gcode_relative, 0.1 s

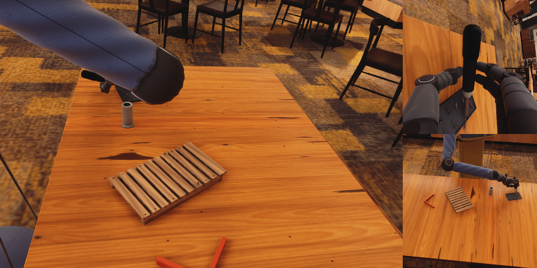R 594 274 65, -11 77 -63, 40 62 68, 23, tips 0 -24 176, 15 21 178, -15 21 178. Base. Camera 274 -962 708, 46 67 -58, 86 -50 10

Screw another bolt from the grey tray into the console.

G91 G1 X0.0 Y0.0 Z0.0 A0.0 B0.0 C0.0 S8.0
